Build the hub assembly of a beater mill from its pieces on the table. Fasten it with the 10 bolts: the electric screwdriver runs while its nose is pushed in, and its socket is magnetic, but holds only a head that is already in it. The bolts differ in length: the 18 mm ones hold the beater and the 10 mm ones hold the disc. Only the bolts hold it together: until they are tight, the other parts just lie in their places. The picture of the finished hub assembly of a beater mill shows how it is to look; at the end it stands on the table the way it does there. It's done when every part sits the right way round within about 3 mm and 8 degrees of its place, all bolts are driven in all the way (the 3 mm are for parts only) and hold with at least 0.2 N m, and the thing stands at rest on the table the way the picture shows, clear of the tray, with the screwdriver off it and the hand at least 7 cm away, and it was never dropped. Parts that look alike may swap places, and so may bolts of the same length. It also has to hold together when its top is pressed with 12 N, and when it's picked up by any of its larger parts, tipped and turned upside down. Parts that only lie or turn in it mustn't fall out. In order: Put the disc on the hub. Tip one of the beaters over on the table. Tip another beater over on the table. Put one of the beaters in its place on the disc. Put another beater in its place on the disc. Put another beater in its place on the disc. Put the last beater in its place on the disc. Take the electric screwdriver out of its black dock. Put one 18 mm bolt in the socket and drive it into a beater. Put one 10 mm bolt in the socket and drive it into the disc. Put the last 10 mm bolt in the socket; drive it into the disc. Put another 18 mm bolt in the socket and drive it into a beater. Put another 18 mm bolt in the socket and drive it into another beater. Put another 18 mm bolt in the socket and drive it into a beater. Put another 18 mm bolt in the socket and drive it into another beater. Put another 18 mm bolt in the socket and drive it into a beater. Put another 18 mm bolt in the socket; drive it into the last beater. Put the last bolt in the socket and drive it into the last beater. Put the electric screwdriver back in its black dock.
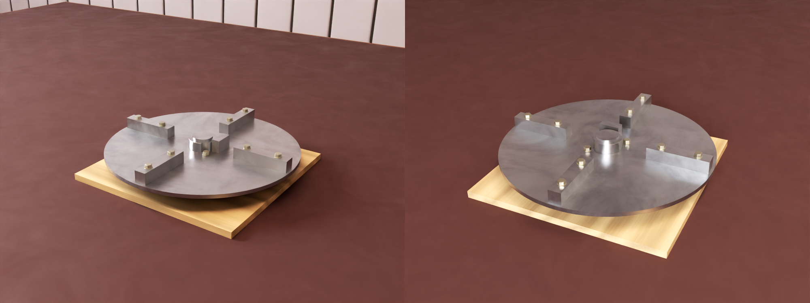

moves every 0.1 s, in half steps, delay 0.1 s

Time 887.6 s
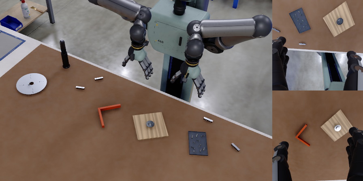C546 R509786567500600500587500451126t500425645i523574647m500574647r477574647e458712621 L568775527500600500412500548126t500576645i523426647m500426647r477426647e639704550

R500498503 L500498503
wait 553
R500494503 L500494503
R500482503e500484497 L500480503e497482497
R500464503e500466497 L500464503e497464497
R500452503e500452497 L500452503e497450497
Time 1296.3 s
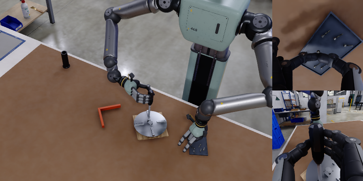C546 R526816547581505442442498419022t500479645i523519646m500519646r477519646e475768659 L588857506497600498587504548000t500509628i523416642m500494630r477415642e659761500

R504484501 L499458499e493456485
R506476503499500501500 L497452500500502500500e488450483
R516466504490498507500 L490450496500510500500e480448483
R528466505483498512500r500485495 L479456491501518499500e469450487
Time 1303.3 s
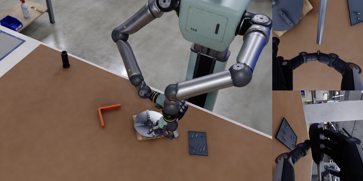C546 R570830535583500444500400501022t500478645i523519646m500519646r477518646e486787639 L547831495500600500586500449000t500509629i523416642m500495630r477415642e615730502

Rr500487496 L510498512
L509498508
L509498508
L507498510
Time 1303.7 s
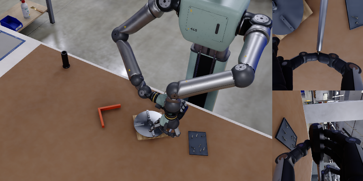C546 R570830535583500444501400501022t500478645i523519646m500519646r477518647e486787639 L549831498500600500586500449000t500509629i523416642m500495630r477415642e617730501

L507498510
L509498511
L509498511
Rm500488496 L509500511
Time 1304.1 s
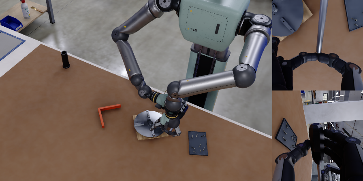C546 R570830536583500445500400501022t500478645i523519646m500519646r477518647e486787640 L550831499499600500586500450000t500509629i523416642m500494631r477415642e618730501

L507500510t500497498
hold
hold
hold
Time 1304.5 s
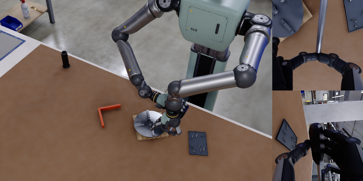C546 R570830536583500445500400501022t500478645i523519646m500519646r477518647e486787640 L550831500499600500586500450000t500509629i523416642m500494631r477415642e618730500

hold
hold
hold
L503498503
Rt500527487
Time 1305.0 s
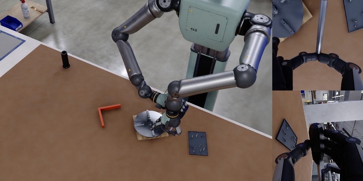C546 R570830536583500445500400501022t500478645i523519646m500519646r477518647e486787640 L550831500499600500586500450000t500509629i523416642m500494631r477415642e618730501

L503500503
L503500503
Rt500527488r500486495
hold
hold
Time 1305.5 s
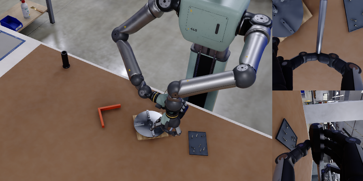C546 R570830536583500445500400501022t500479645i523519646m500519646r477518647e486787640 L550831499500600500586500449000t500509629i523416642m500494631r477415642e618730501

Le516584501
hold
hold
Lt500497499i500499500
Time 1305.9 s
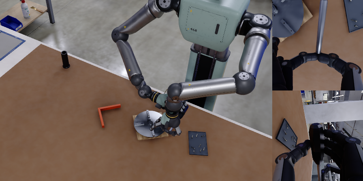C546 R570830536583500445500400501022t500479645i523519646m500519646r477518647e486788640 L550831499499600500586501449000t500509629i523416642m500494631r477415642e620741501

Lt500498499i500498499m500503498r500498499
Li500497498r500497498
Li500496497r500495497
L501500501i500495497r500495497
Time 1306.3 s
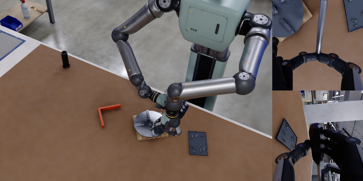C546 R570830536583500445500400501022t500479645i523519646m500519646r477518647e486788640 L550831499500600500586500450000t500509629i523414641m500494631r477414641e620741501

L499500499i500495497m500502498r500495497
L496498493
L493498487i500497498r500497498
L491498483
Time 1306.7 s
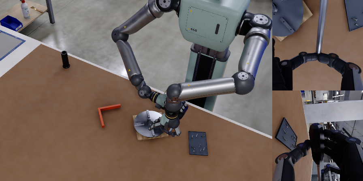C546 R570830535583500444501400501022t500479645i523519646m500519646r477518647e486788640 L549831498500600500586500449000t500509629i523409638m500494630r477409638e619741501

L491498483r500498498
L493498485t500499500i500498499r500498499
L494498489
L497498494r500499499
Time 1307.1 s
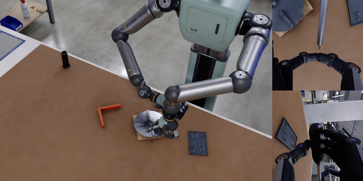C546 R570830535583500444500400501022t500479645i523519646m500519646r477518647e486788640 L547831494500600500586500450000t500508628i523406636m500495630r477406636e617740502

L500498497i500500499
Li500499499
Li500499499m500501500
Li500499500r500499500
Le500526506
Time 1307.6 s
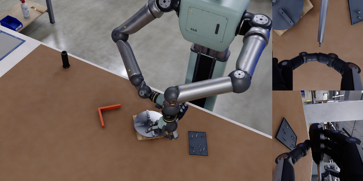C546 R570830535583500444500400501022t500479645i523519646m500519646r477518647e486788640 L546831494500600500586500449000t500507628i523405635m500495630r477406635e616740502

hold
Li500498498
hold
Lr500500499
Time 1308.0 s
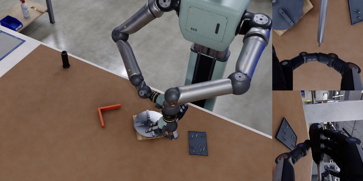C546 R570830535583500444501400501022t500479645i523519646m500519646r477518647e486787639 L547831494500600500586500449000t500508629i523404635m500495630r477405635e616743503

hold
Lr500500499
Lr500499500
hold
